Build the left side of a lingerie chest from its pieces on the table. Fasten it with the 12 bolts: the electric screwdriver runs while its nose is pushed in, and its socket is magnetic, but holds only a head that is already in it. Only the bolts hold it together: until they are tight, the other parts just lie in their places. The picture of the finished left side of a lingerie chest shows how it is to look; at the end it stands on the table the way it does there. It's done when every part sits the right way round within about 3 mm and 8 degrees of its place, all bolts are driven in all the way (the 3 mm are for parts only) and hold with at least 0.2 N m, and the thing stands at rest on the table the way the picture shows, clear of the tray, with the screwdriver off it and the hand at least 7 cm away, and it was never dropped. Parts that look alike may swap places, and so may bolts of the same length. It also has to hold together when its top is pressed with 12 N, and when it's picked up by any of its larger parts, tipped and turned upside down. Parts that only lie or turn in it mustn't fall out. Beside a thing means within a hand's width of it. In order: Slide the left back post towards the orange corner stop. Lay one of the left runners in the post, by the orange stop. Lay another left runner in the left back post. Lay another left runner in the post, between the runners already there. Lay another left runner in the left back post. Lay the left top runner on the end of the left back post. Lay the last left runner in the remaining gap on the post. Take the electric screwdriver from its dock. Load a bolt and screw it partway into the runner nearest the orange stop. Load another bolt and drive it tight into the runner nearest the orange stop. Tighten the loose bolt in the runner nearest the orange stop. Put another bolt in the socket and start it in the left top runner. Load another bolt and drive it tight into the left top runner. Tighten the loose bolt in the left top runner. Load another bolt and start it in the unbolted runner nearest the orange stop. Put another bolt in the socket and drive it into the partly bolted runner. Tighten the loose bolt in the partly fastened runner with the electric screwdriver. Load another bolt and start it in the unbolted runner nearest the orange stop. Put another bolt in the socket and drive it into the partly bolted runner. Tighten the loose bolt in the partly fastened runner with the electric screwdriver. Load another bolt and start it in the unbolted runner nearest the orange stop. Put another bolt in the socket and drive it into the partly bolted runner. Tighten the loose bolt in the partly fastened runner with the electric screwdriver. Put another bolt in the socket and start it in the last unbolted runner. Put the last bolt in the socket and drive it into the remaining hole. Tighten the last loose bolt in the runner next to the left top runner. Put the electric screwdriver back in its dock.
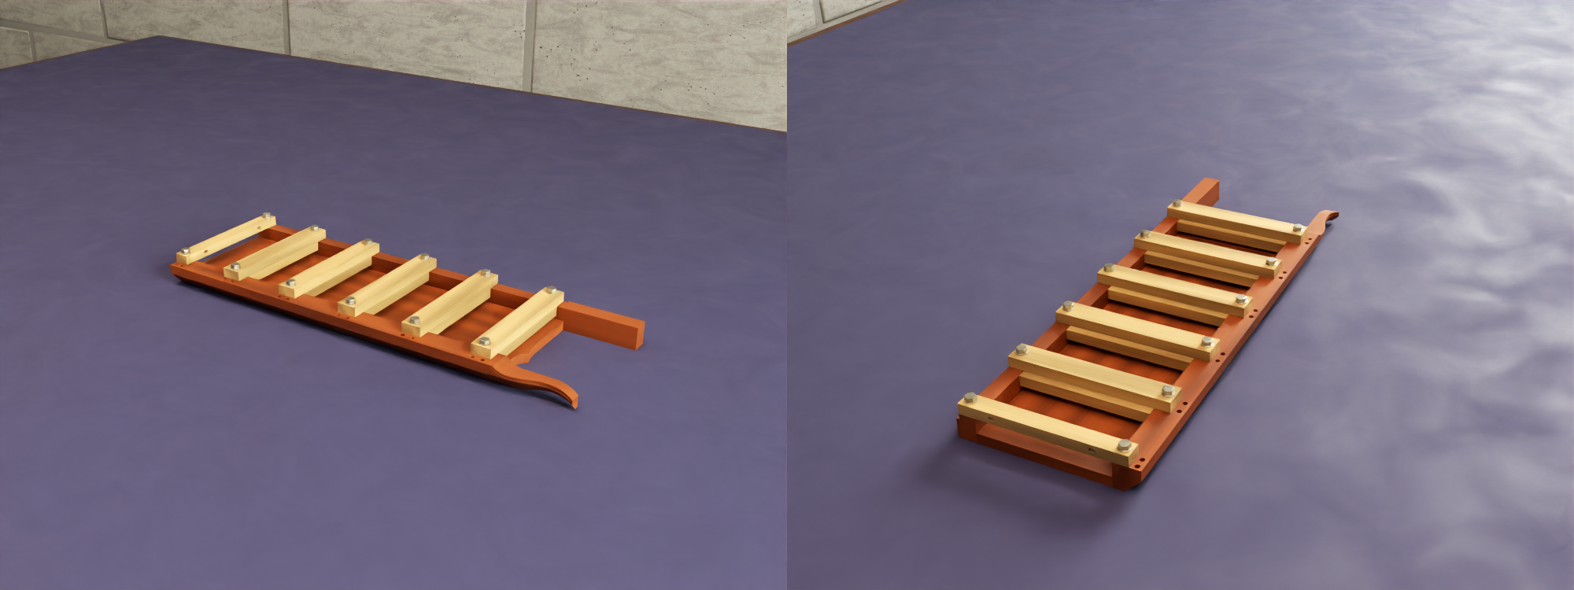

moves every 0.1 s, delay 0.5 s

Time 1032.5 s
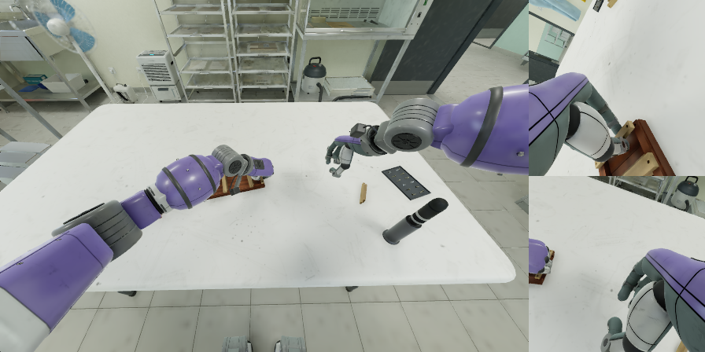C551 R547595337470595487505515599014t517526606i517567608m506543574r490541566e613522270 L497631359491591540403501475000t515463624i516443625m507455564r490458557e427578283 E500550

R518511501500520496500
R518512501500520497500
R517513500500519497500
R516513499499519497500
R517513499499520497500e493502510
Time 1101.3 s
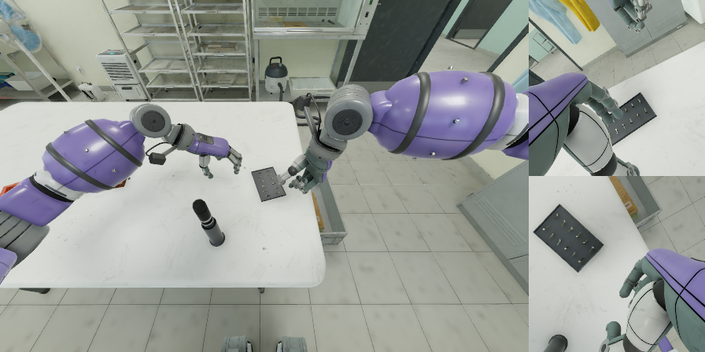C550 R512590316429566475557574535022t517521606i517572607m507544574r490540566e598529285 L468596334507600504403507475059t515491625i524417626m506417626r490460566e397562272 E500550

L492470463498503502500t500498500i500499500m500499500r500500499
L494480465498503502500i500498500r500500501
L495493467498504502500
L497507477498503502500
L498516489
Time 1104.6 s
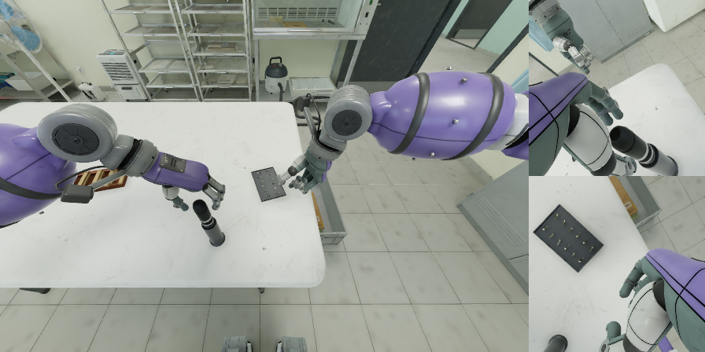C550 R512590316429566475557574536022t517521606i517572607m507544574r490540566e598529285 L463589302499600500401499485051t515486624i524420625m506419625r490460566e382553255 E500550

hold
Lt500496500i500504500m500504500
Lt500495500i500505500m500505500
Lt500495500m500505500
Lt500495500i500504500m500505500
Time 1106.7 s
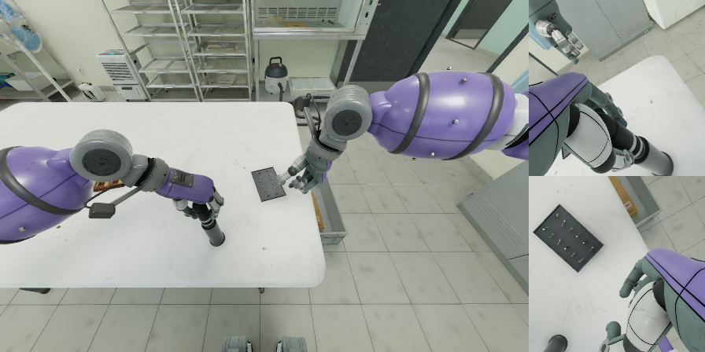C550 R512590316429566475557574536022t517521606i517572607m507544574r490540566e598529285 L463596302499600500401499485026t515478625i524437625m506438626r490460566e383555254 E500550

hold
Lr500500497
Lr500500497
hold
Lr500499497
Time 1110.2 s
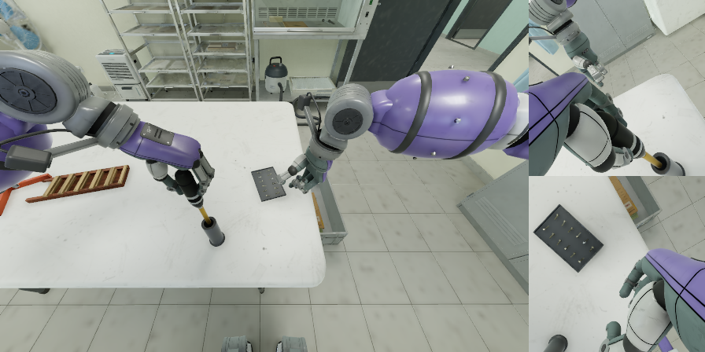C550 R512589316429566475557574535022t517521606i517572607m507544574r490540566e598529285 L463567302499600500401499485022t515475624i523437625m507439626r490457556e383546262 E500550

L476510536500497500500e503501503
L477511532500498500500
L479508529501498500500i499510496
L483506525500498500500
L486502520
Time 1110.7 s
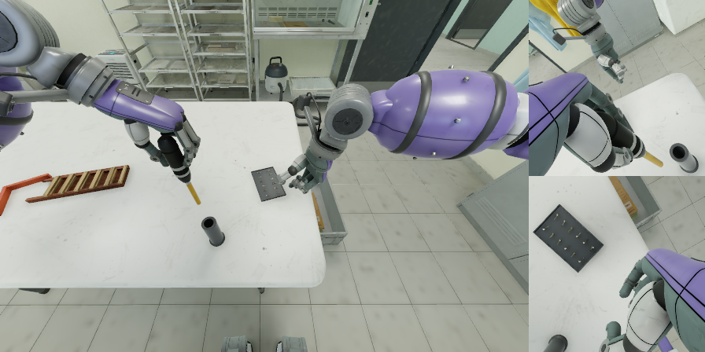C550 R512589316429566475557574536022t517521606i517572607m507544574r490540566e598529285 L455560315500600500402500480022t515475624i523437625m507439625r490457556e385544266 E500550

L490501514501499501500
L495500507
hold
Li498509497
hold
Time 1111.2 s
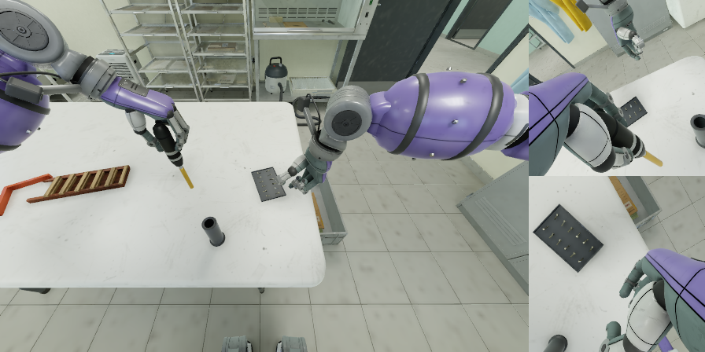C550 R512590316429566475557574535022t517521606i517572607m507544574r490540566e598529285 L445565329501600499403500477022t515475624i524437625m507439625r490457556e388546269 E500550

hold
hold
B500501500
B500503500
B500506500
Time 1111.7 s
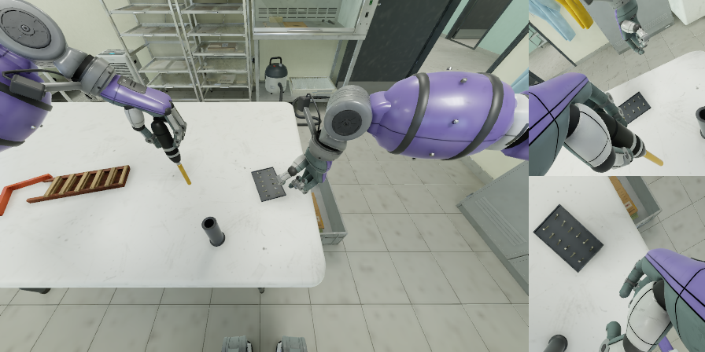C550 R512590316429566475557574536022t517521606i517572607m507544574r490540566e598529285 L444565331500600500403500476022t515475624i524437625m507439625r490457556e388546269 E500550

L499499500 B500509500
B500512500
B500514500
B500517500
B500520500
B500523500
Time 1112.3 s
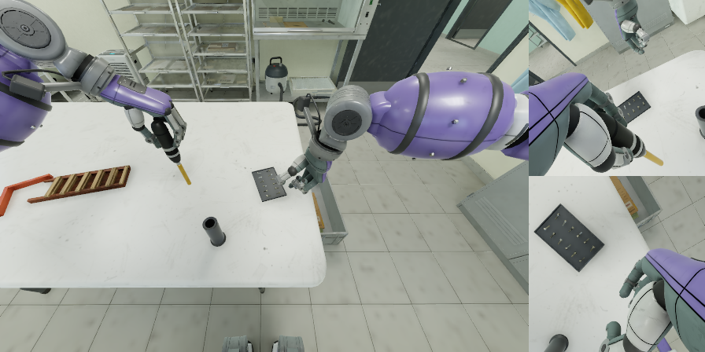C550 R511590316429566475557574536022t517521606i517572607m507544574r490540566e596529285 L443565331500600500403500476022t515475624i524437625m507439625r490457556e386546269 E500550

B500525500
B500527500
B501529500
B501531501
B500533501
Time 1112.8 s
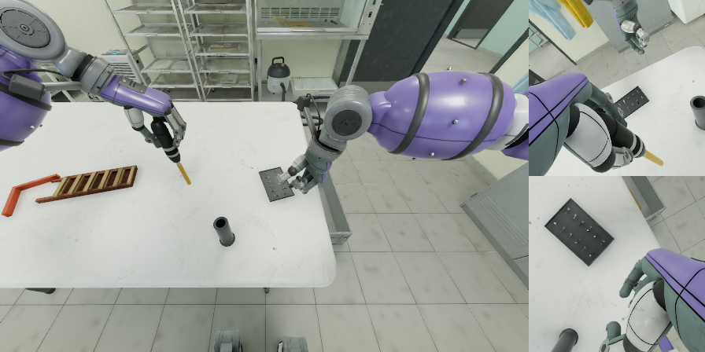C550 R511590315429566474556574536022t517521606i517572607m507544574r490540566e596530285 L443565330500600500403500475022t515475624i524437625m507439625r490457556e386546267 E500550

B500536500
B500537500
B500538500
B500539500
B500540500
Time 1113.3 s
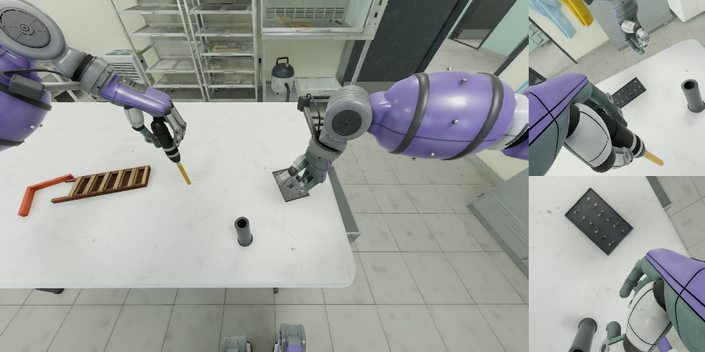C550 R506588316429566475557574535022t517521606i517572607m507544574r490540566e590527284 L438563331500600500403500477022t515475624i524437625m507439625r490457556e380544269 E500550

Lt503478493 B500541500
B500541501
B501542500
Li499510497m499512495 B501542500
Lt501478494 B500542500
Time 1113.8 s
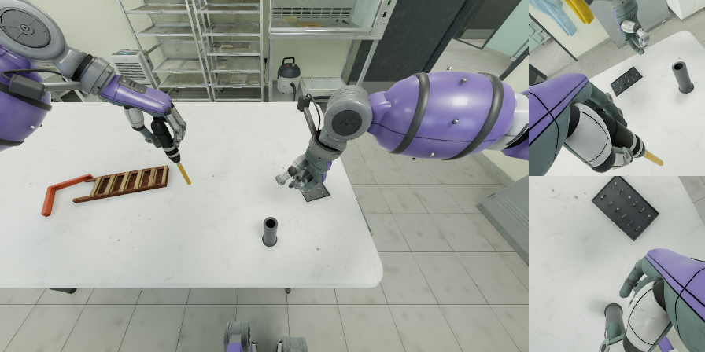C551 R507594318430566473556574537022t517521606i517572607m507544574r490540566e592533288 L439568331500600500403500474022t515475624i524437625m507439625r490457556e382549268 E500550

B500541501
B500541500
B500540500
B500540500
B501539501
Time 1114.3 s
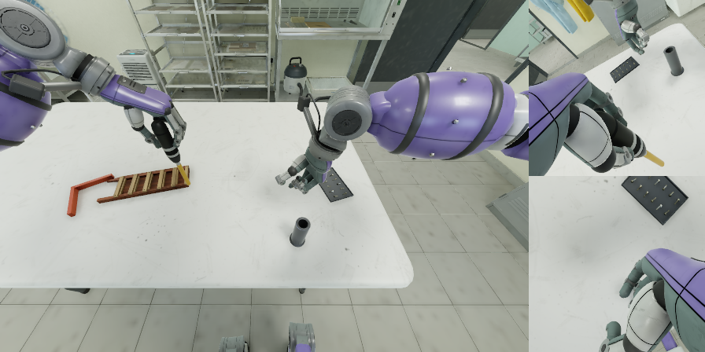C550 R506589315429566474557574536022t517521606i517572607m507544574r490540566e590528284 L438564330500600500403500476022t517475624i524437625m507439626r490457556e381545268 E500550

B501537500
B500535500
B500534500
B500532500
B500530500
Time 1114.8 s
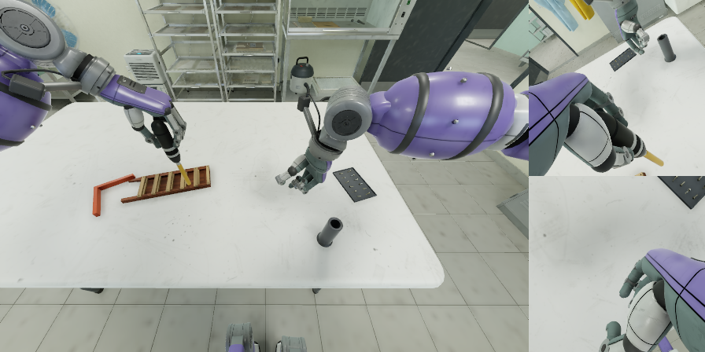C550 R513591317429566474557574536022t517521606i517572607m507544574r490540566e597530286 L445566332500600500403500476022t516475624i525437625m506439626r490457556e388547269 E500550

B500527500
B500524501
B500522500
B500521500
B500518500
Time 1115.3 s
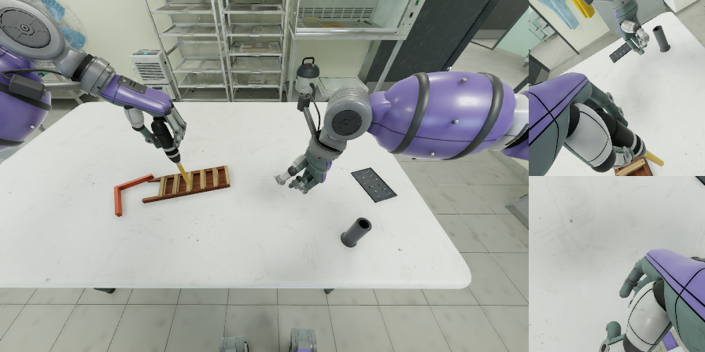C550 R511587316430566474556574536022t517521606i517572607m507544574r490540566e596526285 L443562330500600500403500475022t516475624i525437625m506439626r490457556e386543267 E500550

B500515500
B500511500
B500508500
B500506500
hold
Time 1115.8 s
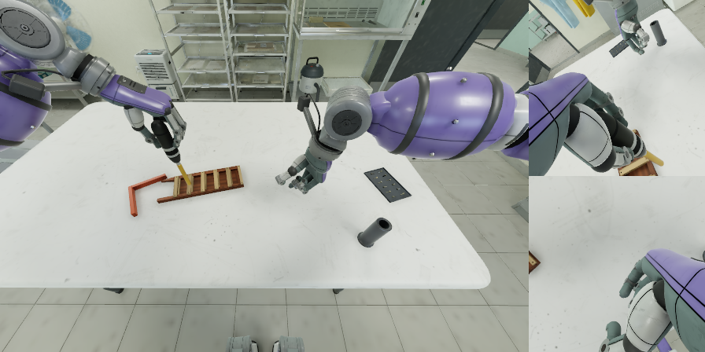C550 R510590317430566474556574536022t517521606i517572607m507544574r490540566e596529287 L442564330500600500403500475022t516475624i525437625m506439626r490457556e386545268 E500550

hold
Lt500478493
Lm499511495
Lt501478494
hold
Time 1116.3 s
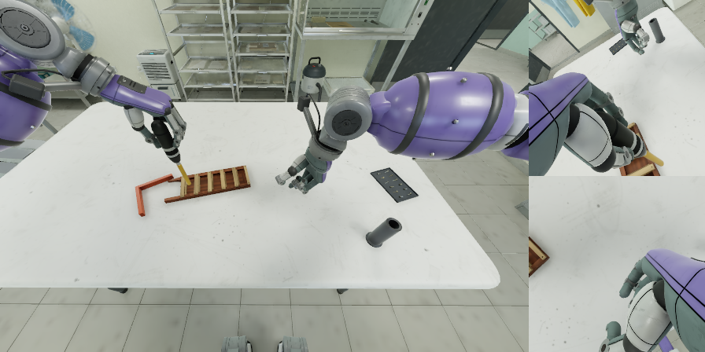C550 R512591317430566474557574536022t517521606i517572607m507544574r490540566e598530286 L444565331500600500403500476022t516475624i525437625m506439626r490457556e388546269 E500550

hold
hold
hold
hold
hold
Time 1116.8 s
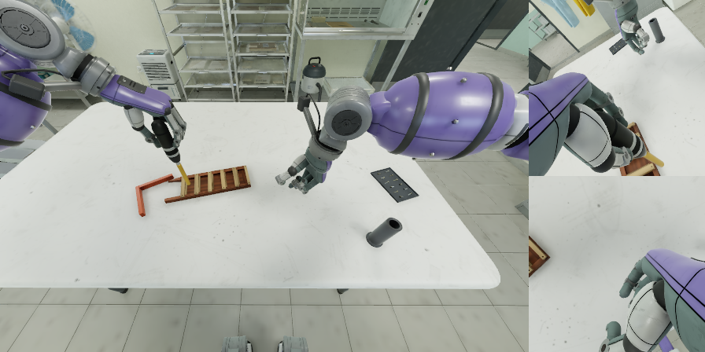C550 R512591317430566474557574536022t517521606i517572607m507544574r490540566e599530286 L444565331500600500403500475022t515475624i525437625m506438626r490457556e389546269 E500550

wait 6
Lt503478493
hold
hold
Lt502478494
hold
hold
hold
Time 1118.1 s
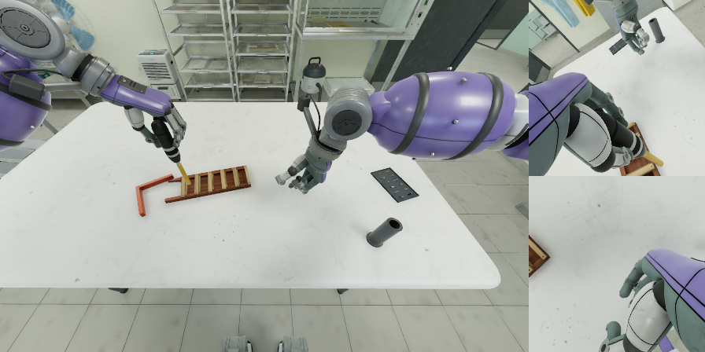C550 R512591317430566474557574536022t517521606i517572607m507544574r490540566e599530286 L444565331500600500403500476022t516475624i525437625m506439626r490457556e389546269 E500550

hold
hold
hold
hold
hold
hold
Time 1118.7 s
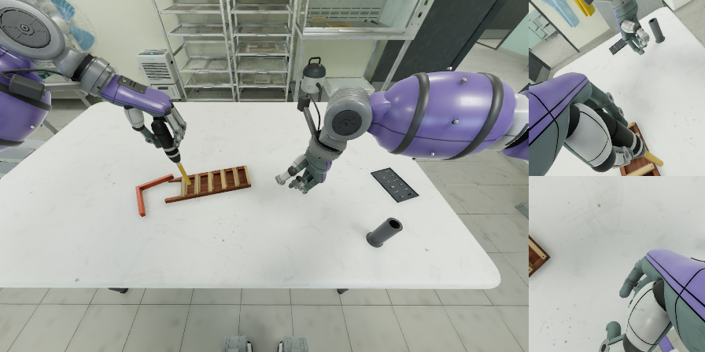C550 R513591317430566474557574536022t517521606i517572607m507544574r490540566e599530286 L444565331500600500403500476022t516475625i525437625m506439626r490457556e389546269 E500550

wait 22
Lt501478493
hold
hold
hold
Li497511497
hold
Lt502479494
hold
hold
Li499511496
hold
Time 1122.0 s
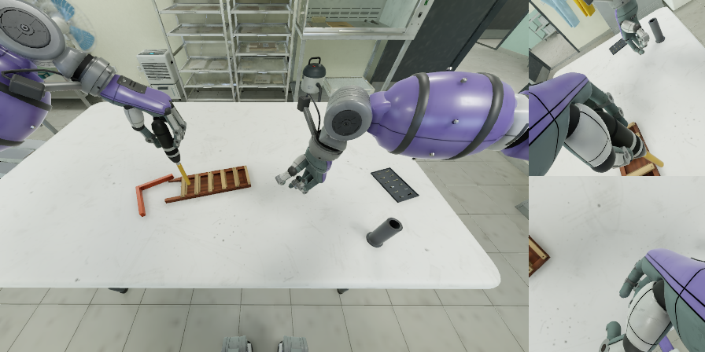C550 R513591317430566474557574536022t517521606i517572607m507544574r490540566e599530286 L444565331500600500403500476022t515475624i524437625m506438626r490457556e389546269 E500550

Lt501479494
hold
hold
hold
hold
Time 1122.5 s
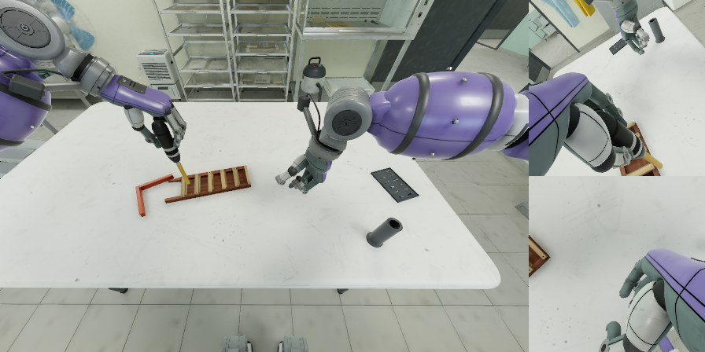C550 R513591317430566474557574536022t517521606i517572607m507544574r490540566e599530286 L444565331500600500403500476022t516475624i524437625m506439626r490457556e389546269 E500550

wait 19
Lt502478493
hold
hold
Lt503478494
hold
hold
hold
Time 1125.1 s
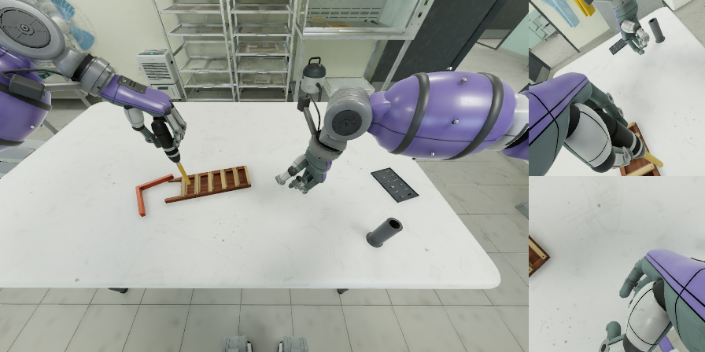C550 R513591317430566474557574536022t517521606i517572607m507544574r490540566e599530286 L444565331500600500403500476022t515475624i524437625m506439626r490457556e389546269 E500550

hold
hold
hold
R505502501501499499500t500505500i500495500 L501496496501499499500
R515505504502498498500t500511500i501490500 L504490488502497496500i498511496
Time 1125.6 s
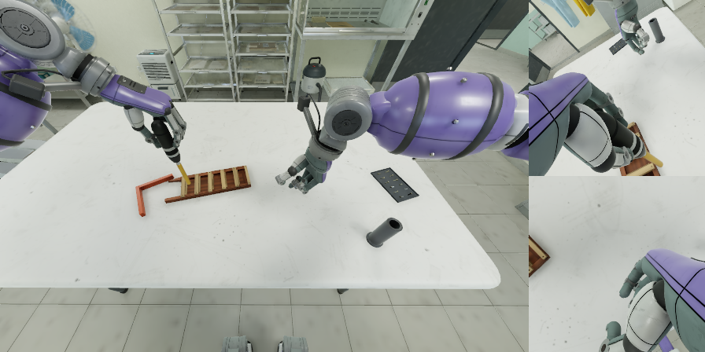C550 R512591317430566474557574536022t517521606i517572607m507544574r490540566e599530286 L444565331500600500403500476022t516475624i524437625m506439625r490457556e389546269 E500550

R527509508503497496500t500502500i500499500 L506483479503494492500t502478494
R538513512505495495500t500503499i500498499m500500498r500500498 L506478471504491489500
R544515515506494493500t501504498i501497498m500500497r500500497 L505475469505490487500m500510496
R545515515507493493500m500500497 L505475470505491486500
R545513515507492492500i501495499m500500497r500500497e514498484 L505476473504491486500
R547512515508492491500t500503499i500496499m500500497r500500497 L506478476504492487500
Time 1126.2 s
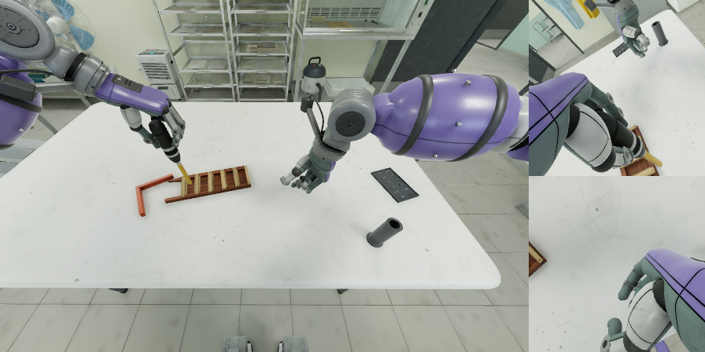C550 R519595317432569474558572539011t517528606i517565607m507544574r490540566e602533282 L447564326505600503404506472022t516475625i524438625m506439625r490457556e386548264 E500550

R548510516508492491500t500503500i500497500m500500497 L506481479503494490500
R548511514507492492500t500503500i500497500m500500497r500500497 L505485484502496493500
R548510514508492492500t500503500i500497500m500500497r500501497 L504488489501497495500
R549511514508492491500t500497502i500502502m499500506r500500505 L502493495
R548512515508492491500i499503502m499499507e509500487
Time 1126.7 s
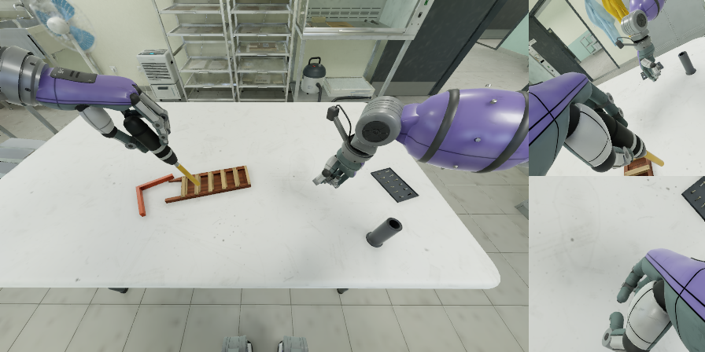C550 R540600326444579475560560553006t518532604i518562606m507544570r490540562e608532277 L449551314524596513413528459022t516475625i524438625m506439626r490457556e377539246 E500550

R546513515507492491500m500500506
R546512515508491491500m500500502r500500503
R548512514508491491500m500501502
R550513513508491491500
R550514514508491491500m500500501e504502491
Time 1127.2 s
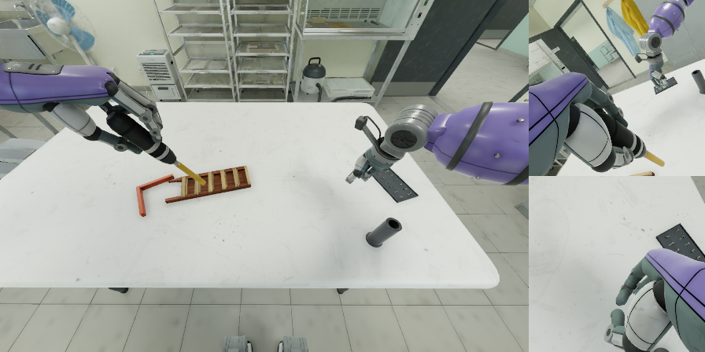C550 R565606334460589479558543569002t518534605i518560607m506543569r490540562e614533268 L452545308532593518419537455022t516475625i524438625m506439626r490457556e374527232 E500550

R549515514508490492500
R548516515508490491500
R545519513508490491500
R542519513508490492500
R538521511507490492500
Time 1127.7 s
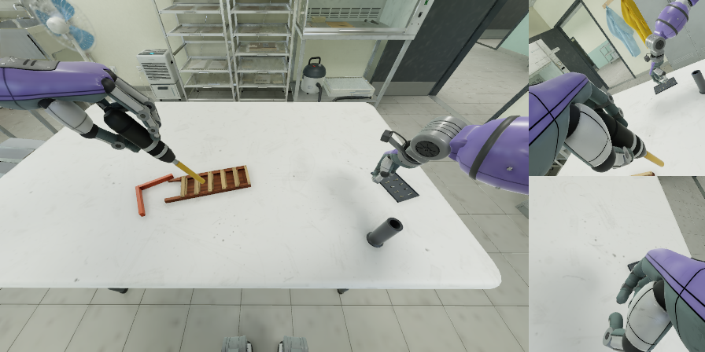C550 R593613342479597487550522584006t518532606i518562608m506544574r490540566e618534262 L452544308532593518419537455022t516475625i524438625m506439626r490457556e374526232 E500550

R530523509507491493500
R522524506506493494500
R511523503504495496500e495509508
R504518502503497498500
hold
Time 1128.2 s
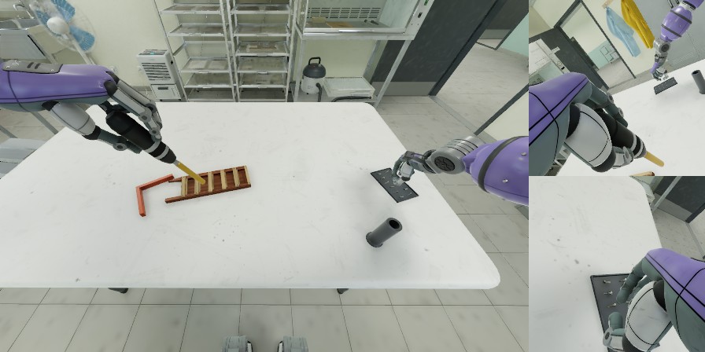C550 R615622349493600496537506593006t518532606i518562608m506543574r490540566e618537261 L452545308532593518419537455022t516475625i524438625m506439626r490457556e374527232 E500550

hold
hold
hold
R500501500
hold
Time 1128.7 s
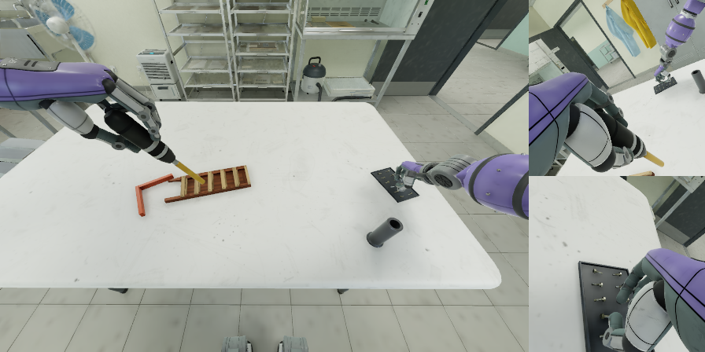C550 R624634350501600503528496596006t518532606i518562608m506543574r490540566e616545262 L452547307532593518419537455022t516475625i524438625m506439626r490457556e374529232 E500550

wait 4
Lt501477493
hold
hold
hold
Lt503478493m499511495
hold
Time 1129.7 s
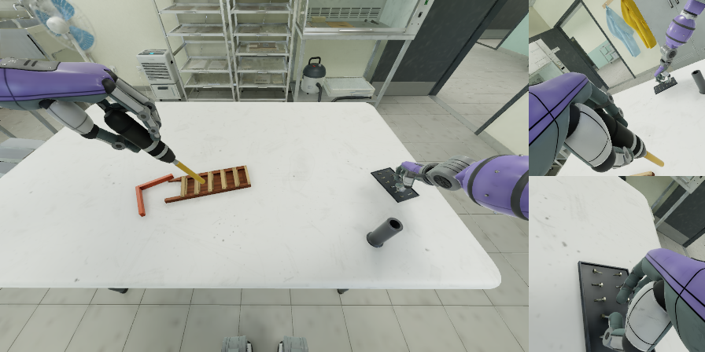C550 R623632351501600504528496596006t518532606i518562608m506543574r490540566e616542264 L452545308532593518419537455022t516475625i524438625m506439626r490457556e374527232 E500550

hold
hold
hold
hold
hold
